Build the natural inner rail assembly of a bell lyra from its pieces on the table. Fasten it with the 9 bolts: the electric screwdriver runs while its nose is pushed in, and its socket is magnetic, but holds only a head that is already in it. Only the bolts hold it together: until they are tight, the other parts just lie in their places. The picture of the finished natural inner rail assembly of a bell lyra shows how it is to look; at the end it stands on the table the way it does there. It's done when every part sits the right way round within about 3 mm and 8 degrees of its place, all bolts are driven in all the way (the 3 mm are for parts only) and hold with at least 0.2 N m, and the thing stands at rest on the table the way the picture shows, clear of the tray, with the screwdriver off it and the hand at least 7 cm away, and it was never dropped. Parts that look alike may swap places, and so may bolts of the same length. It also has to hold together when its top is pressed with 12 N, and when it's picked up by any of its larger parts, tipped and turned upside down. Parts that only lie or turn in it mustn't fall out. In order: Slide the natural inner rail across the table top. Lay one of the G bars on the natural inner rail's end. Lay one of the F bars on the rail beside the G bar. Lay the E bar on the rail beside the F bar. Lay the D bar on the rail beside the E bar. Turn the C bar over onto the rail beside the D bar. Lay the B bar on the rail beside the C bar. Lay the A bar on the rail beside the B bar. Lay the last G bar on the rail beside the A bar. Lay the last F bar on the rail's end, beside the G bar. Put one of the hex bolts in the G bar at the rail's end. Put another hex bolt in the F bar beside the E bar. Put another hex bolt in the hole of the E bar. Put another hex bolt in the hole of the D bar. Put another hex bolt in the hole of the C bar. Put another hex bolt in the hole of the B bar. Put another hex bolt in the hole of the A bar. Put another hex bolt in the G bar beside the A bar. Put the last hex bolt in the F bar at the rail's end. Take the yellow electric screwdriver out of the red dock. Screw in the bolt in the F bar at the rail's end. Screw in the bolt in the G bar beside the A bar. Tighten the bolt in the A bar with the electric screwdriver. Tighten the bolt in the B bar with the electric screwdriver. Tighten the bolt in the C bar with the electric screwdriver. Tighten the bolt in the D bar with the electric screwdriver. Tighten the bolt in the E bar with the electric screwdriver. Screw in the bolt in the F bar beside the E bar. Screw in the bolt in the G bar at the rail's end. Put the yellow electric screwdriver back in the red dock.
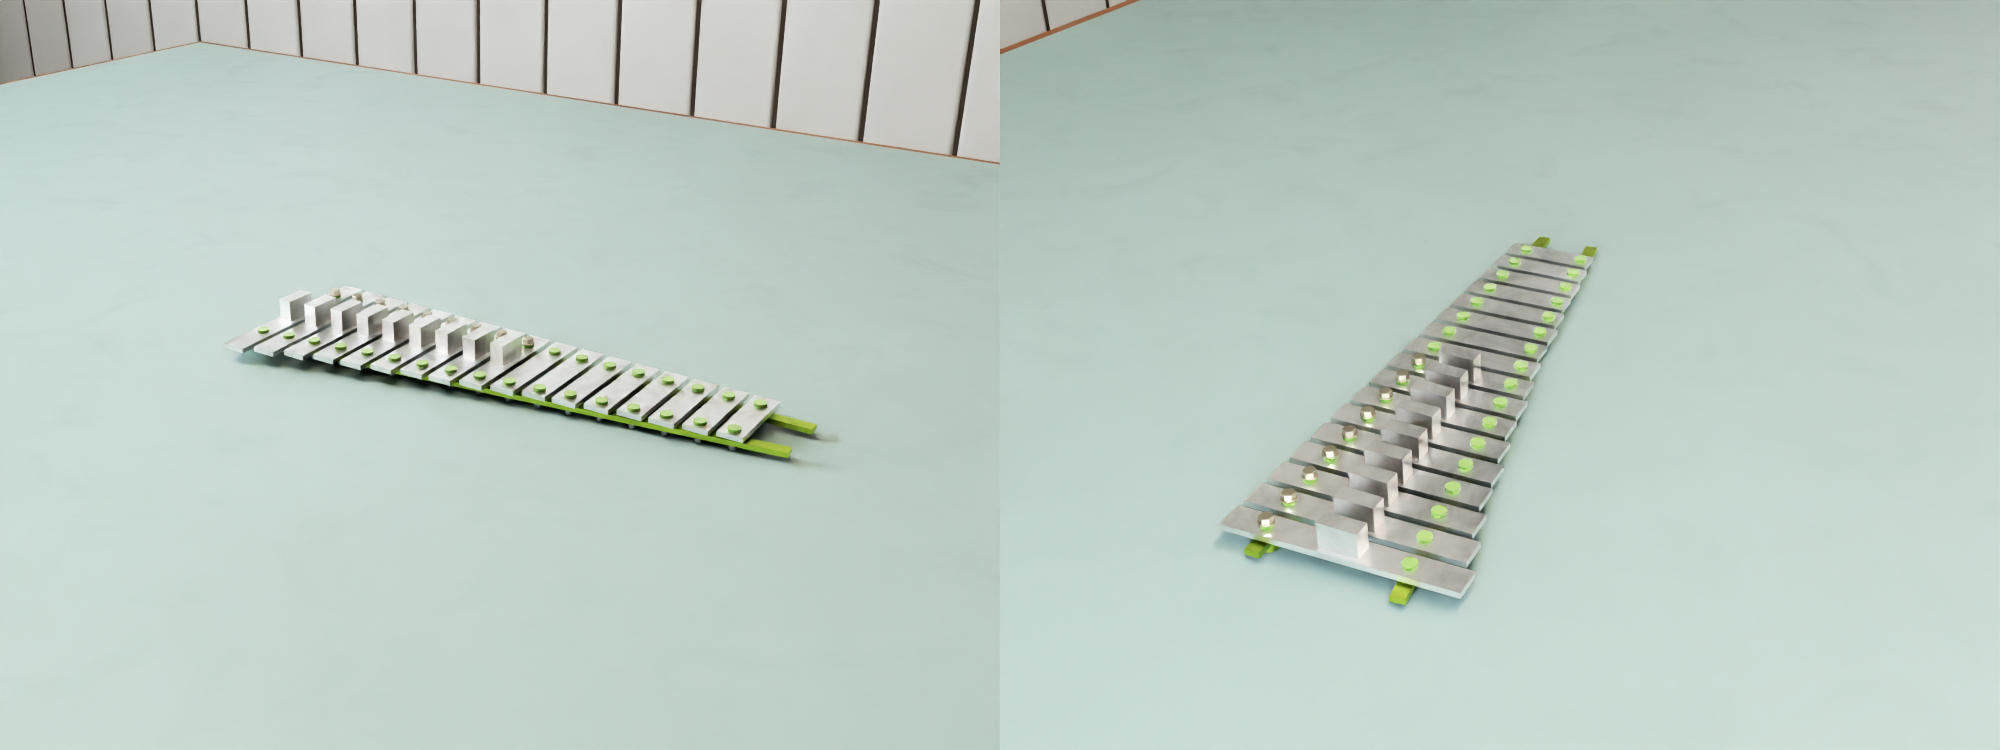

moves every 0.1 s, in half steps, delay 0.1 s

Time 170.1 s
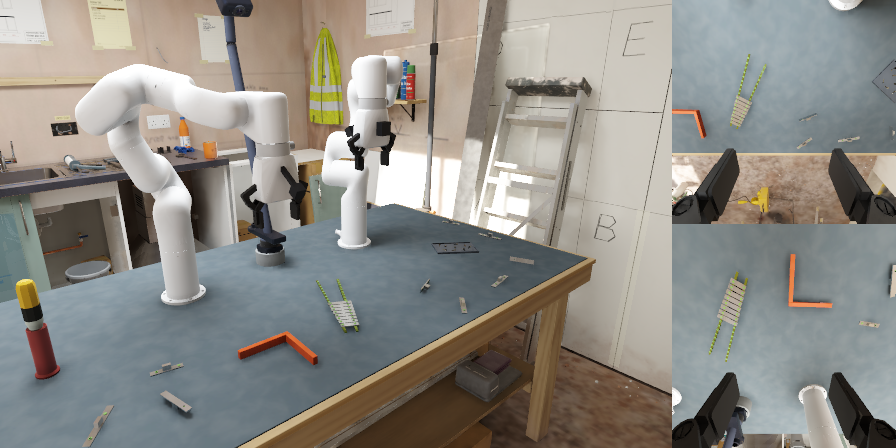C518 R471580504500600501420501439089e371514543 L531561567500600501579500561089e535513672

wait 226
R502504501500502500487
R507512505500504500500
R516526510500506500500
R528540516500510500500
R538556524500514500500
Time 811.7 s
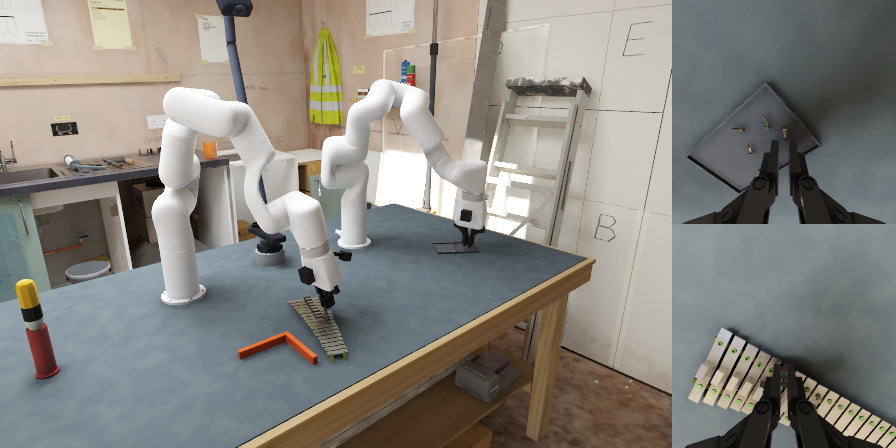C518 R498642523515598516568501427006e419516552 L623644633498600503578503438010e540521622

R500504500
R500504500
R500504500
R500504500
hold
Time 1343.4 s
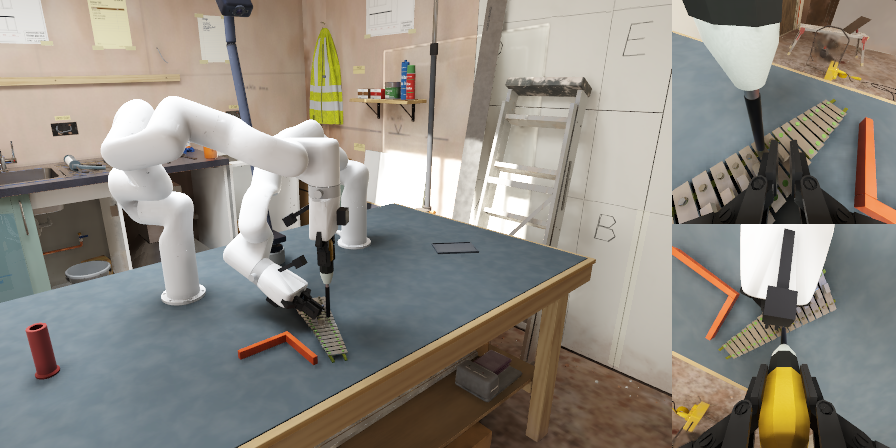C518 R498607513500600499528501596032e393524512 L490641509579542456455491411012e473548613

hold
hold
hold
hold
hold
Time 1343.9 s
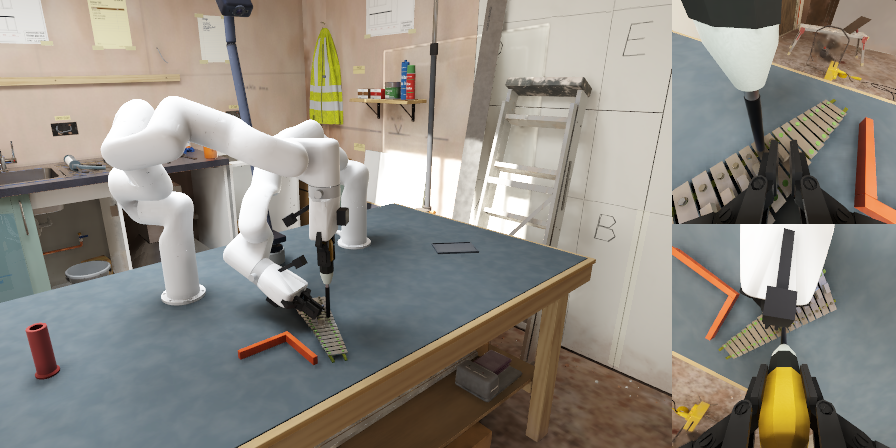C518 R498607513500600499528501596032e393524512 L490641509579542456455491411012e473548613

hold
hold
hold
hold
hold
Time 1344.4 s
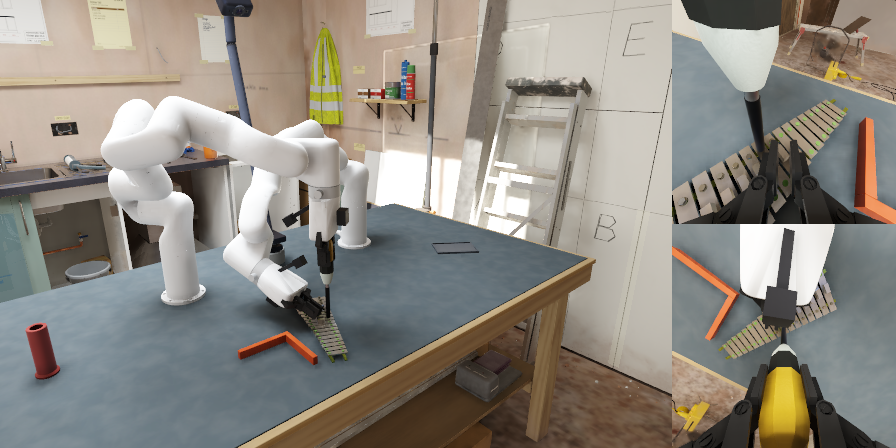C518 R498607513500600499528501596032e393524512 L490641509579542456455491411012e473548613

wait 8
L501514504
R496508501 L501516504
R496510501
hold
R498510499
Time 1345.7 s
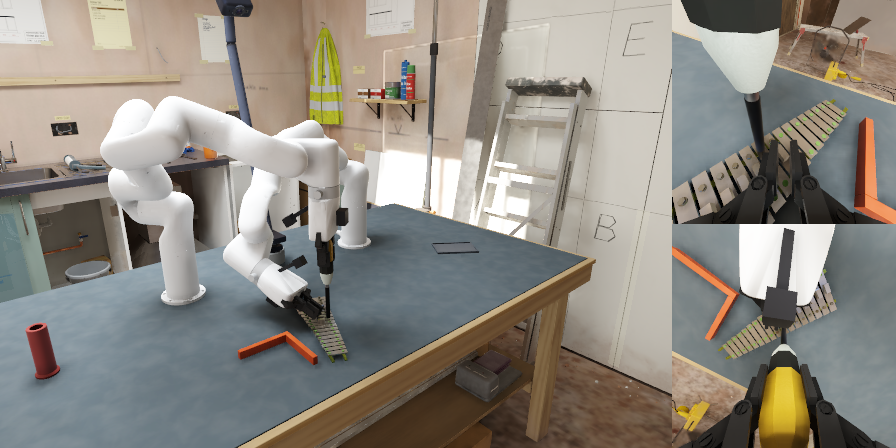C518 R498607513500600499528501596032e393524512 L490641509579542456455491411012e473548613

hold
hold
R496510501
hold
hold
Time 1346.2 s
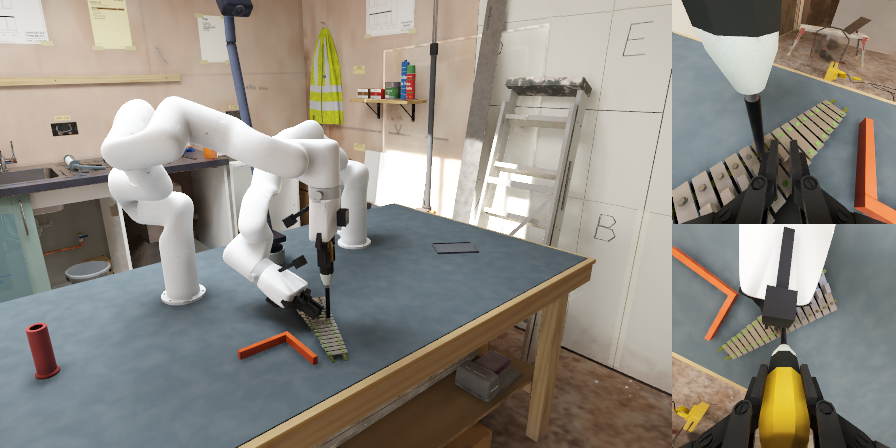C518 R498607513500600499528501596032e393524512 L490641509579542456455491411012e473548613

R498510499
hold
hold
hold
hold
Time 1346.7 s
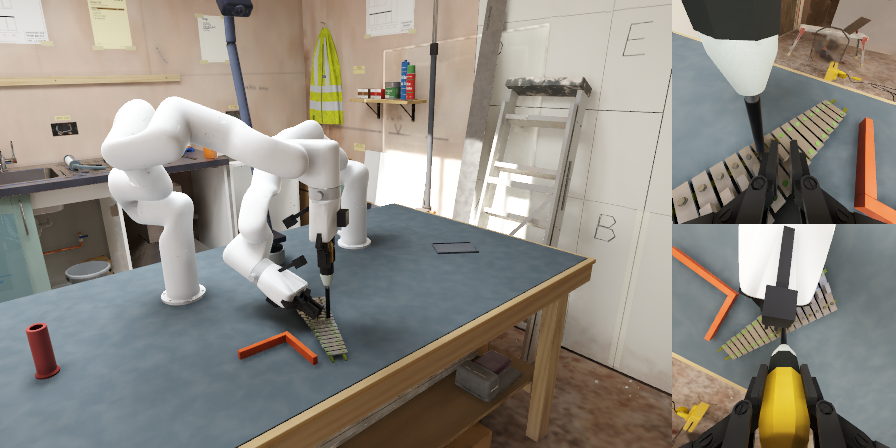C518 R498608513500600499528501596032e393524512 L490641509579542456455491411012e473548613

hold
hold
hold
hold
hold
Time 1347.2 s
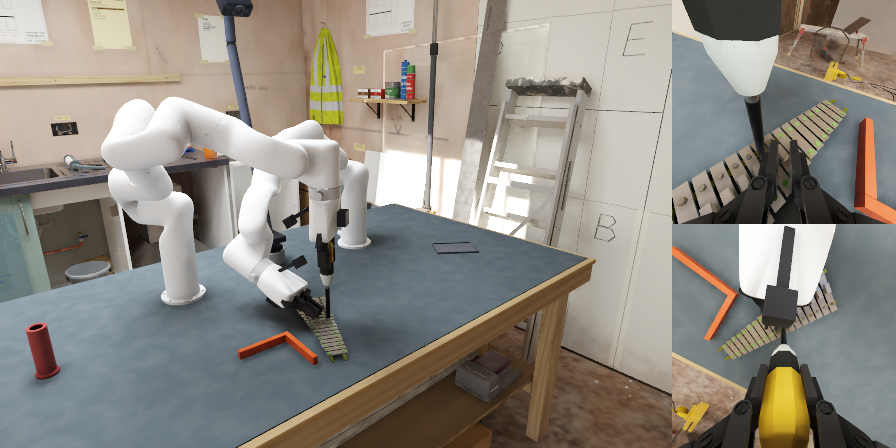C518 R498608513500600499528501596032e393524512 L490641509579542456455491411012e473548613

hold
hold
hold
hold
hold
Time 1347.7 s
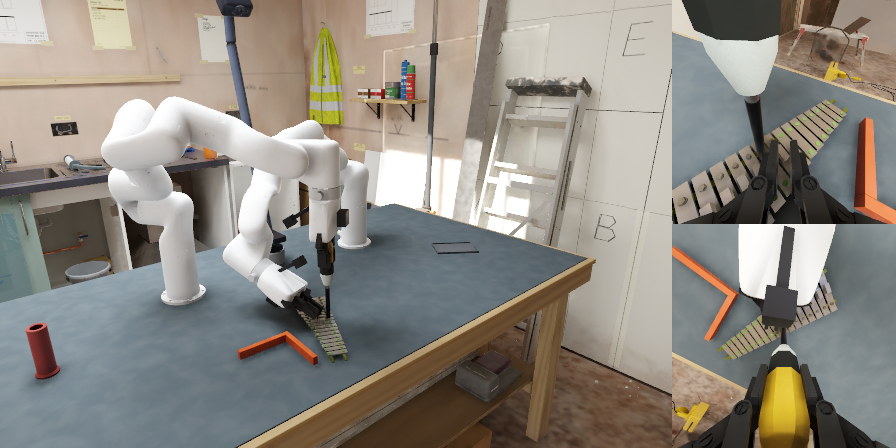C518 R498608513500600499528501596032e393524512 L490641509579542456455491411012e473548613

hold
hold
hold
hold
hold
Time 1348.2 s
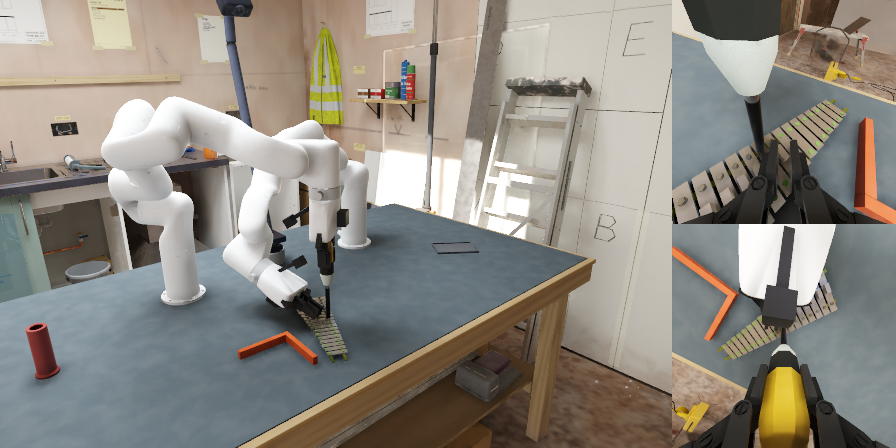C518 R498608513500600499528501596032e393524512 L490641509579542456455491411012e473548613

hold
hold
hold
hold
hold
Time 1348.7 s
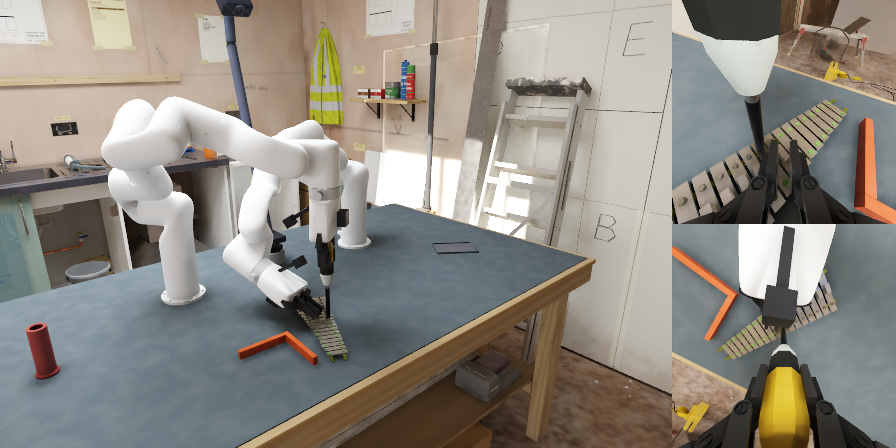C518 R498608513500600499528501596032e393524512 L490641509579542456455491411012e473548613

hold
hold
hold
hold
hold
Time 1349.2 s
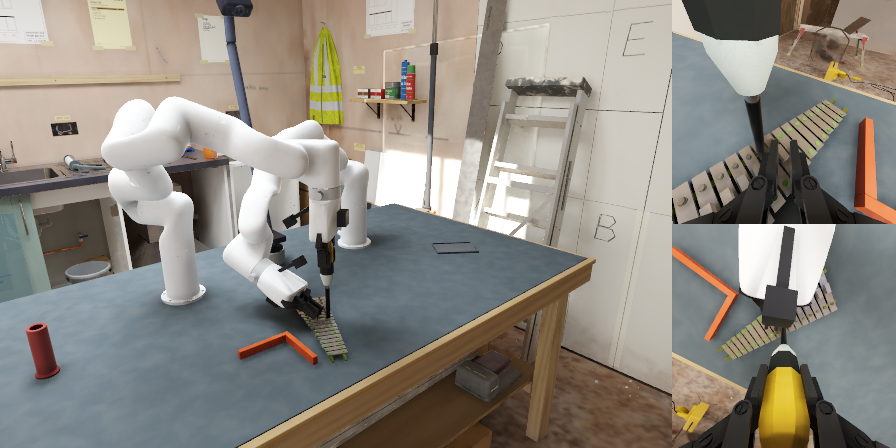C518 R498608513500600499528501596032e393524512 L490641509579542456455491411012e473548613

hold
hold
hold
hold
hold
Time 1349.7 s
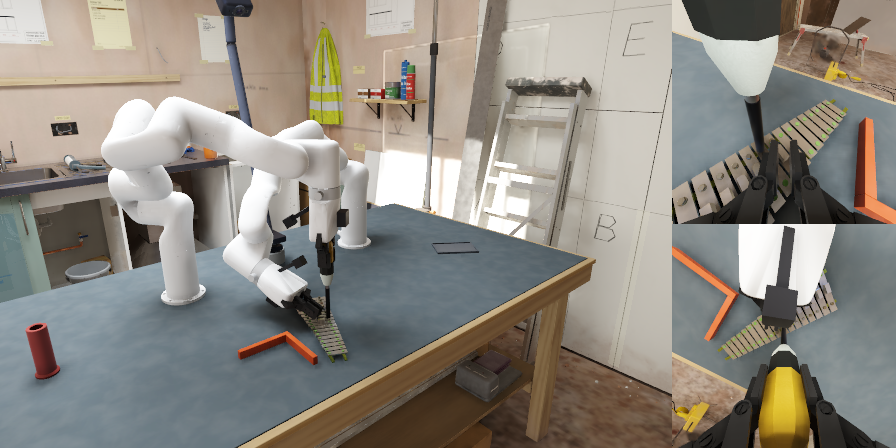C518 R498608513500600499528501596032e393524512 L490641509579542456455491411012e473548613

hold
hold
hold
hold
hold
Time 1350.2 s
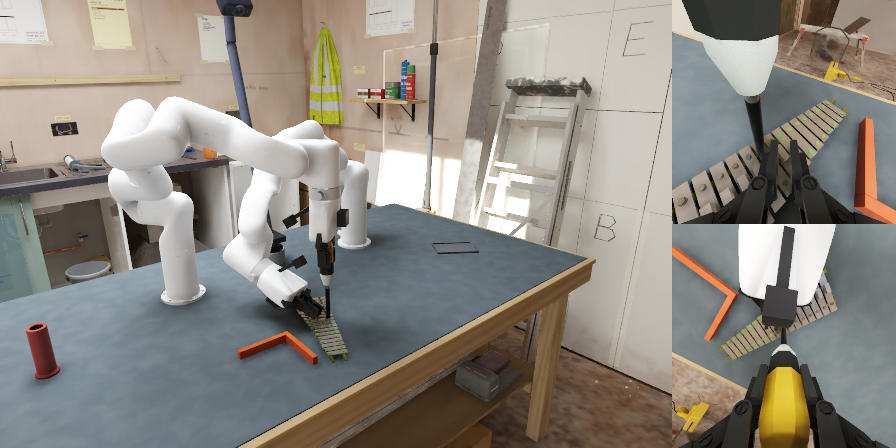C518 R498608513500600499528501596032e393524512 L490641509579542456455491411012e473548613

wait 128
R498504499
R498502499
R500498500
R500494500
R502492501
R503486499
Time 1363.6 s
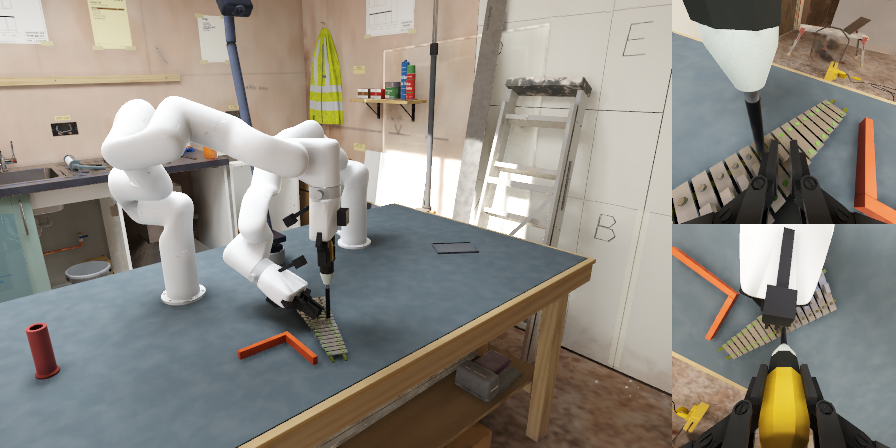C518 R498607513500600499528501596032e393524512 L490641509579542456455491411012e473548613

R503480497e499502496
R502484494 L499512504
R501492492 L499506502
R501494490 L498502499
R502498488 L499498496
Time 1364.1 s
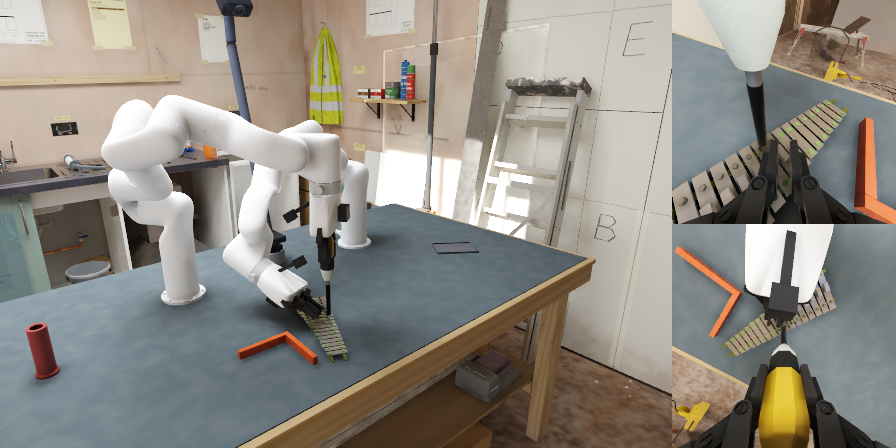C518 R498604511500600499528501596032e393525511 L490641509579542456455491411012e473548613

R502498488 L502496488
R501498490 L506496483
R501498492 L507500486
L504502489
R501500498 L501502492
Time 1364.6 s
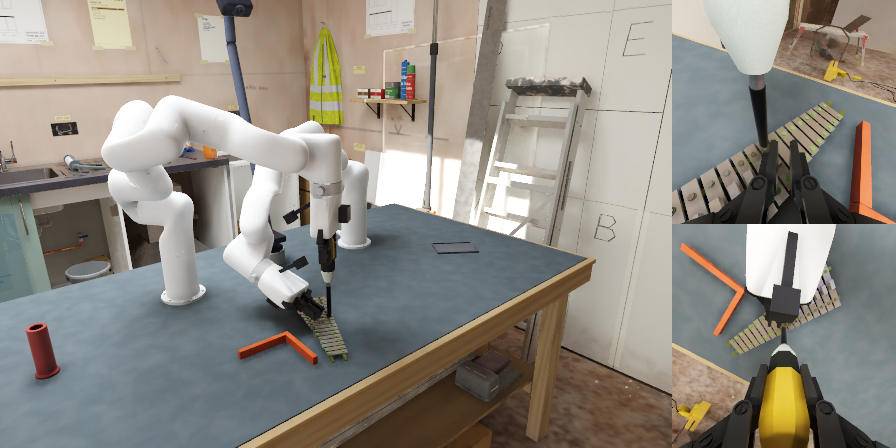C518 R498604509499600499528501596032e394525511 L491641506579543456455491411012e474549611

L501506496
R500502500 L502508501
R500502500 L501508503
R500504500 L501510504
R500504500 L501512504
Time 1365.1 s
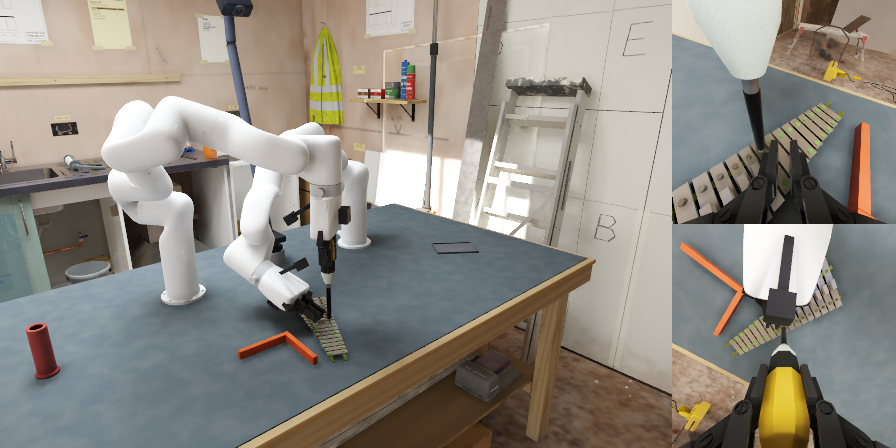C518 R499605508500600499528501596032e394525511 L491641505579543456455491411012e474550611

hold
R500500500
hold
hold
hold
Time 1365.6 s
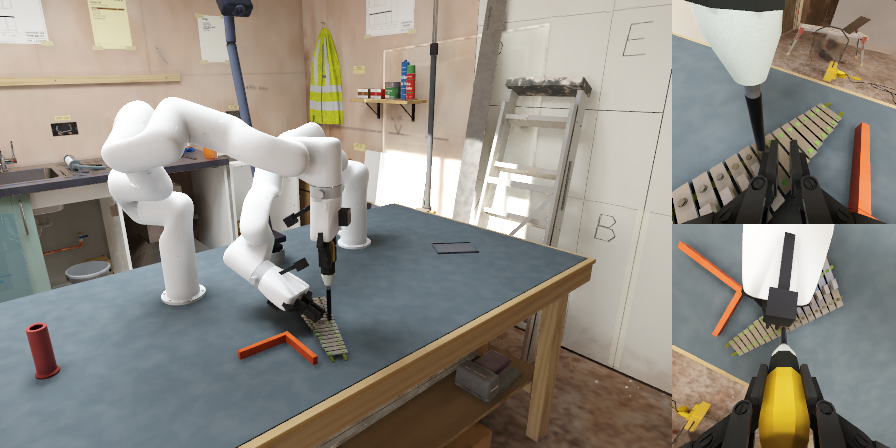C518 R499606508500600499528501596032e394525511 L491641505579542456455491411012e474550611

hold
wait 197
R499500502
hold
R499502502
R498504499
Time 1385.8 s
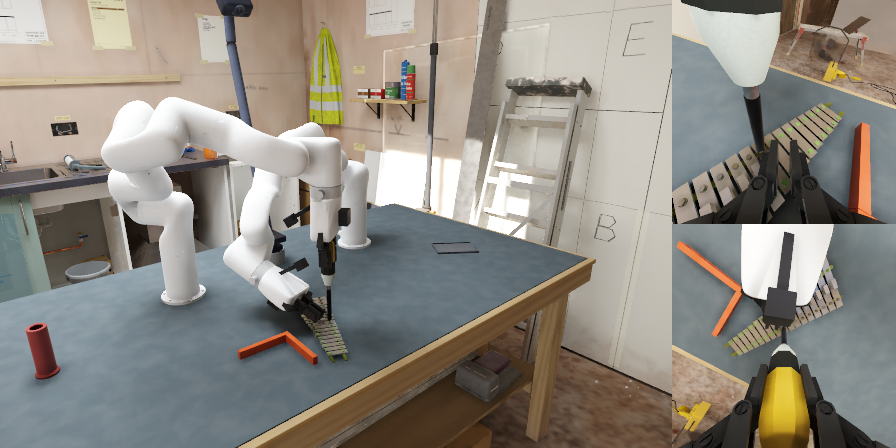C518 R499606509500600499528501596032e394525511 L491641505579542456455491411012e473550611

R497506501
R497510501
R497510501
R497510501
hold
hold
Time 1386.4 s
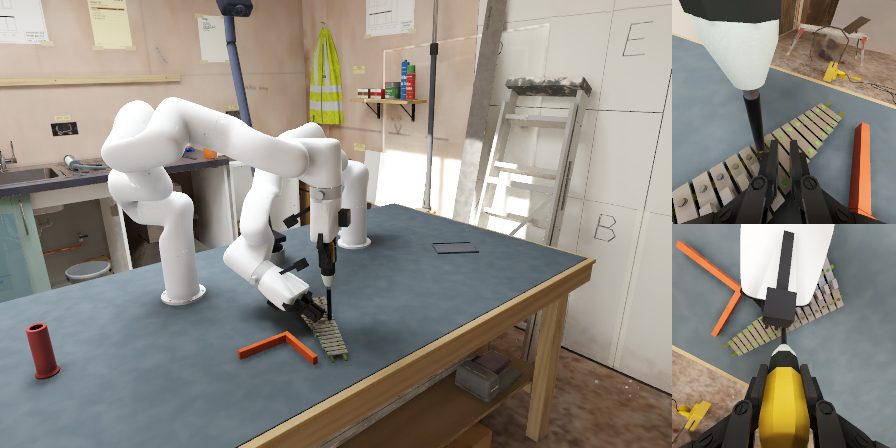C518 R499606509500600499528501596032e394525511 L491641505579542456455491411012e474550611

R496508501
hold
hold
hold
hold
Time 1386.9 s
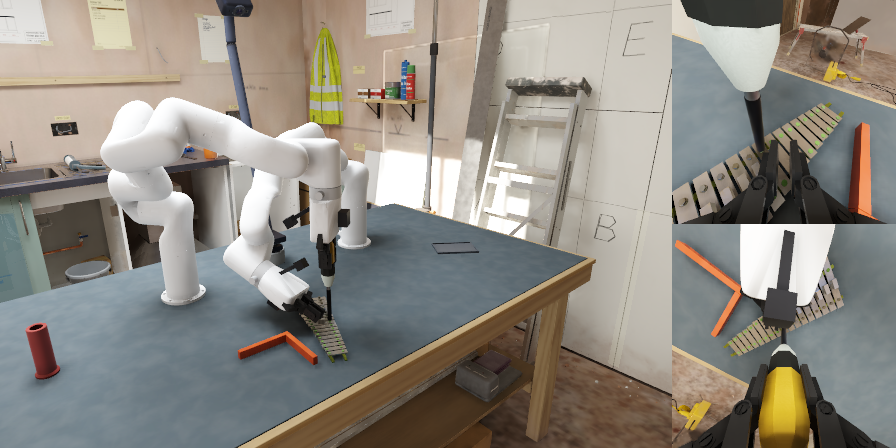C518 R498607509500600499528501596032e393525511 L491641505579542456455491411012e473550611

hold
hold
hold
hold
hold
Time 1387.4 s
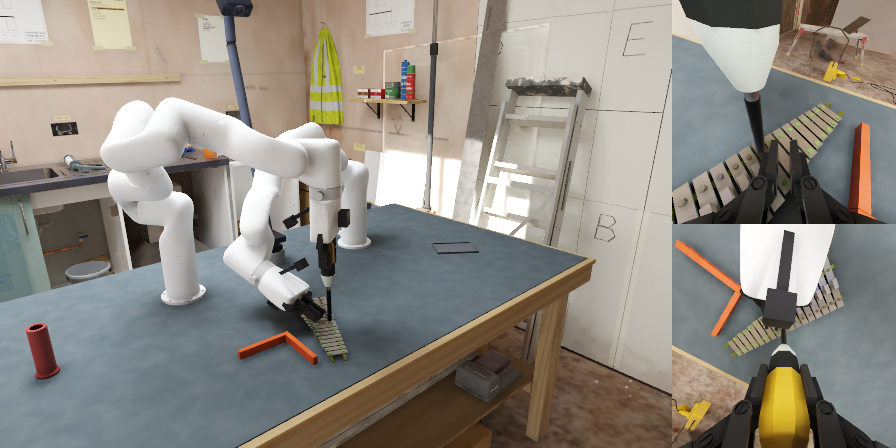C518 R498607509500600499528501596032e393525511 L491641505579542456455491411012e474550611

hold
hold
hold
hold
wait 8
R497508501 L501514504
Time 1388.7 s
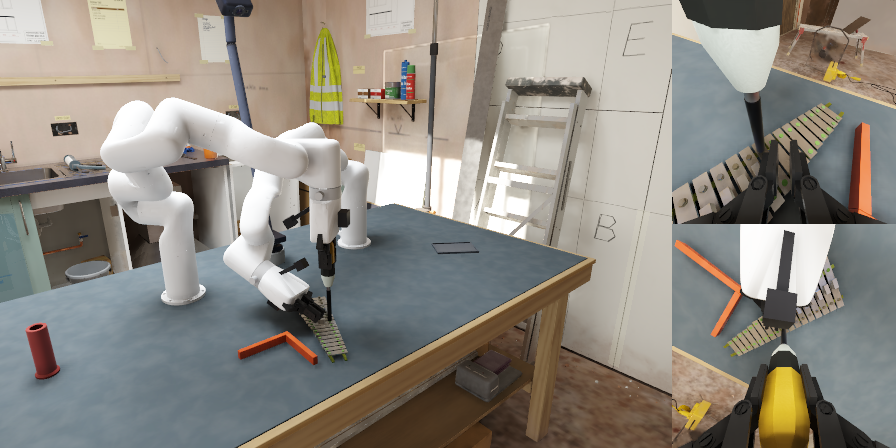C518 R498607509500600499528501596032e393525511 L491641505579542456455491411012e474550611

L500516506
R497510501 L500518506
hold
R496510501
R496512501
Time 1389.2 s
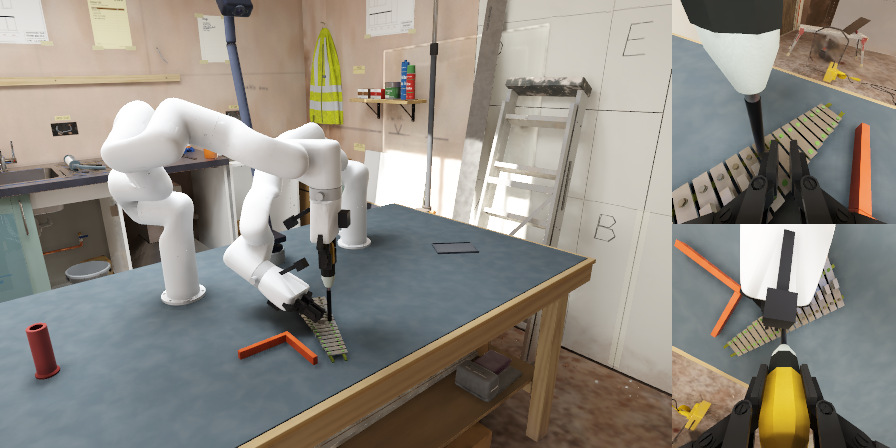C518 R498607509500600499528501596032e394525511 L491641505579542456455491411012e473550611

hold
hold
hold
hold
hold
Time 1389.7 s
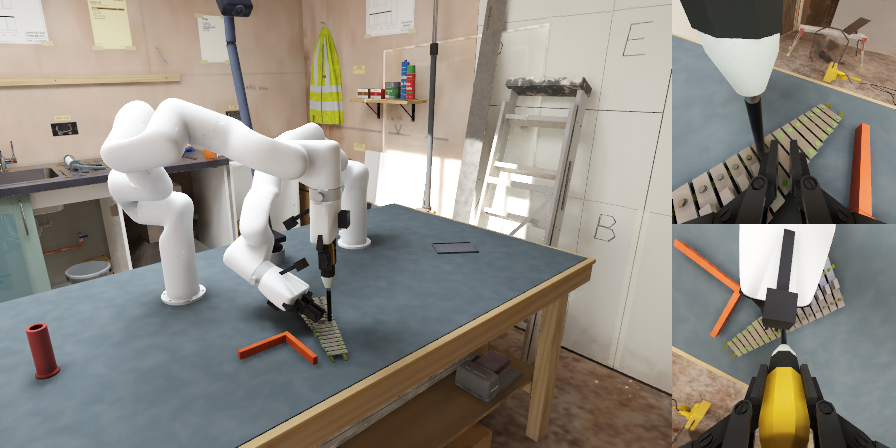C518 R498607509500600499528501596032e394525511 L491641505579542456455491411012e473550611

hold
hold
hold
R497510501
hold
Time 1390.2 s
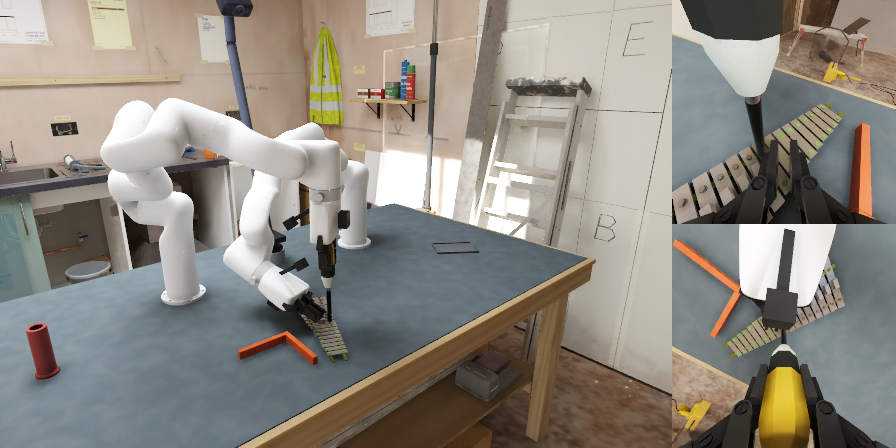C518 R498608509500600499528501596032e394525511 L491641505579542456455491411012e473550611

hold
hold
hold
hold
hold
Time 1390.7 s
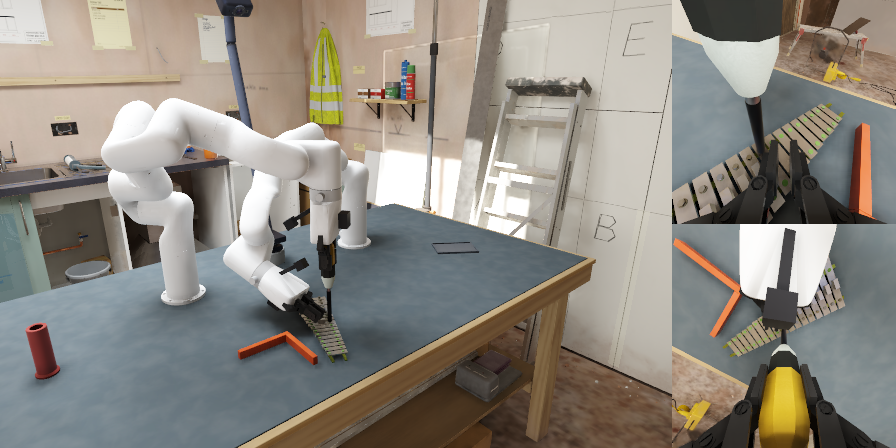C518 R499608509500600498528501596032e394525511 L491641505579542456455491411012e473550611

hold
hold
hold
hold
hold
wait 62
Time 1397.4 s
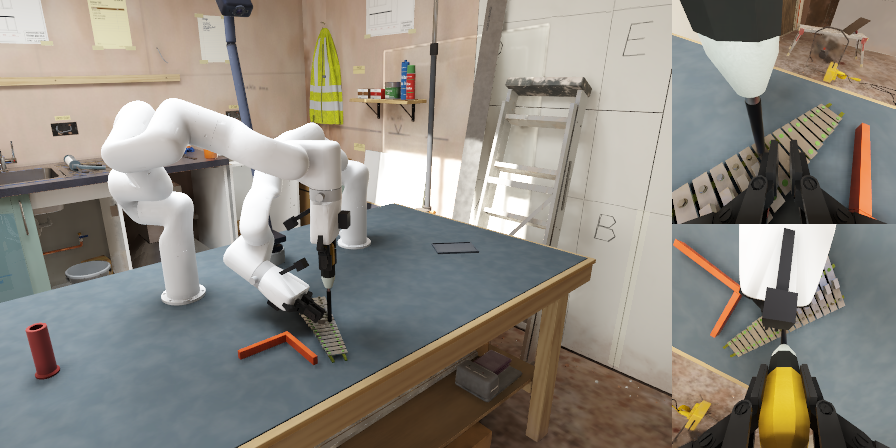C518 R499608509500600498528502596032e394525511 L491641505579542456455491411012e473550611

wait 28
R498506499
R498504499
R498502499
R497500501
R500496500
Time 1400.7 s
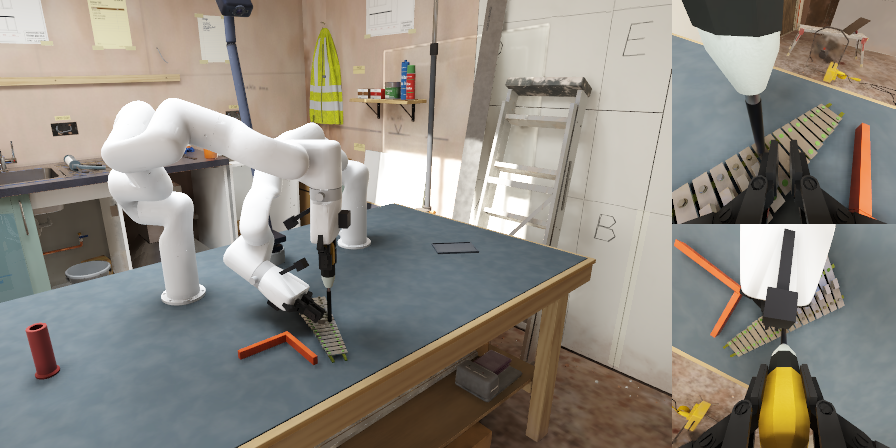C518 R499607509500600499528501596032e394525511 L491641505579542456455491411012e473550611

R500490500
R500482500 L500516506
R502470501 L498514506
R503464499 L499512504
R498456495500504500500 L499506504
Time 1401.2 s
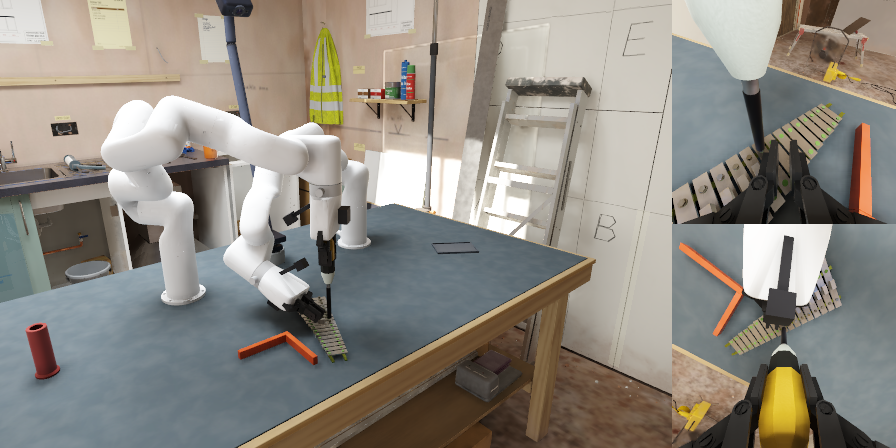C518 R499603509500600499528501596032e393524512 L491641505579542456455491411012e473550611

R486450486500508500500e483494507 L496498505
R475450476500514500500 L492486506
R461452461500522500500 L485468505
R450454450500526500500 L480454508
R440460442501532503500e452500508 L476446515
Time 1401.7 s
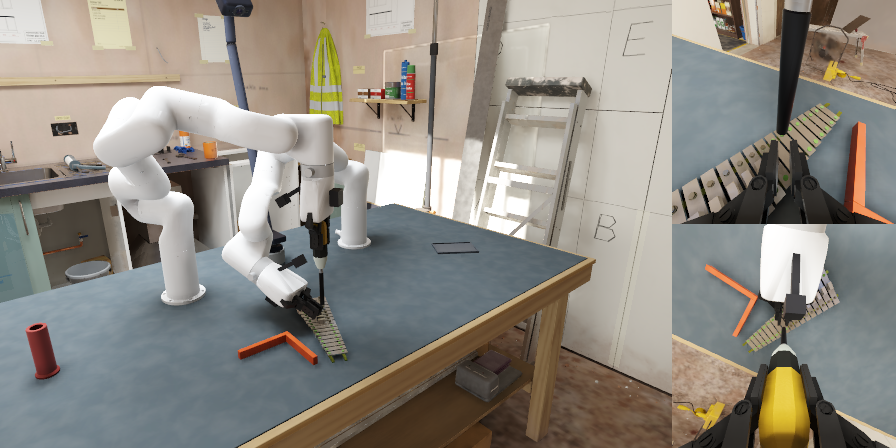C518 R492590502500600499541501591032e384522515 L489636506579543455455491411012e474546613

R432462435501536503500 L471438517
R428462429499538502500 L464426519
R430464435500538500500e453502513 L467426520
R432466435500538500500 L465426519
R431464433500538500500 L466428518
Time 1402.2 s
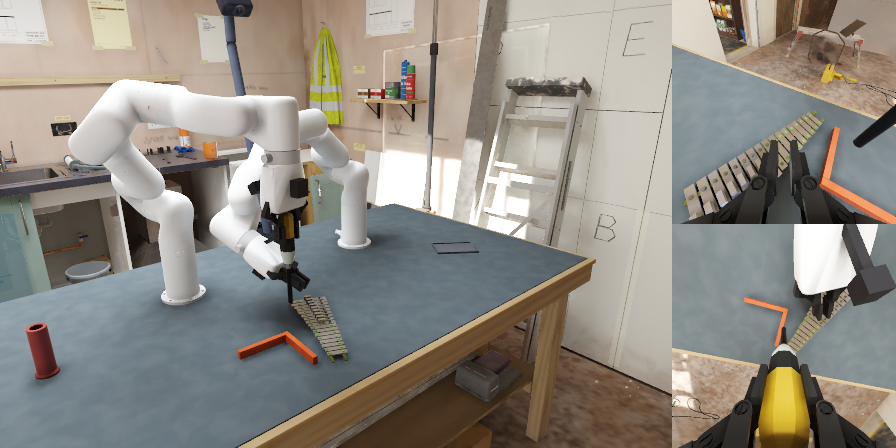C518 R473580485500600499569501572032e371523519 L481618512579543456455491411012e477537621

R432462435500536500500e469502515 L469438516
R428464434499536502500 L478454513
R427464431501538503500 L485468507
R430462435500538500500e486498514 L490480505
R429460432500538500500
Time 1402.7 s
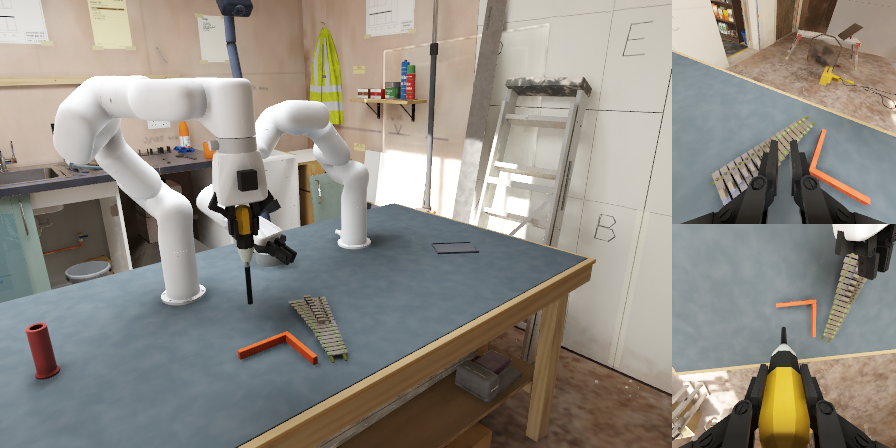C518 R453570467499600499590501543032e365522523 L474604515578543456455491411012e478533624

R427462431500538500500 L498498499
R432466442500536500500e497498508
R427472448499536502500 L500500500
R421480461499538502500
R418488481500538500500
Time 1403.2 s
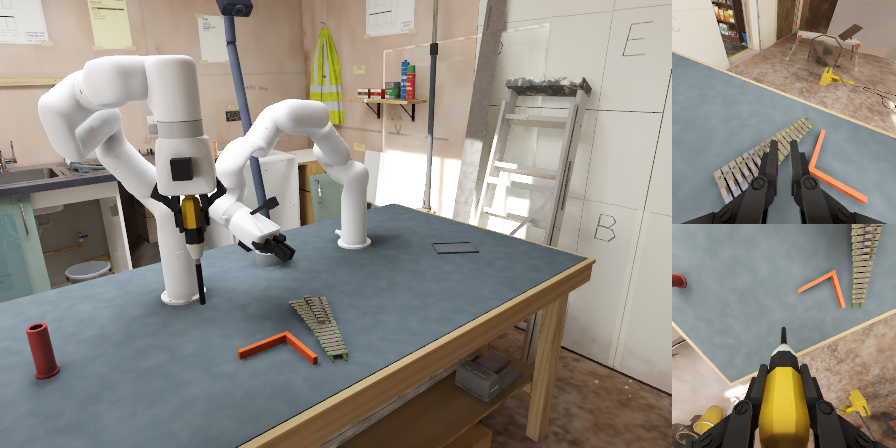C518 R433562450499600500600501509032e363521527 L474604515579543456455491411012e478533624

R411498498500538500500e453506536
R405506511500538500500
R404510519500538500500
R405508521500538500500e452514551
R401510522500540500500
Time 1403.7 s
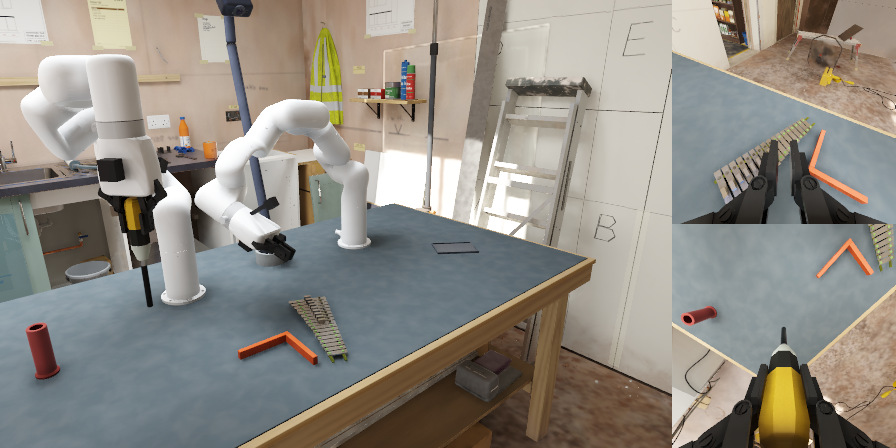C518 R408563452499600499596501472032e350524539 L474604515579543456455491411012e478533624

R399510521500540500500
R403510523502538501500e467518552
R399510521502538501500
R397512521500540500500
R399510521500540500500e480516550
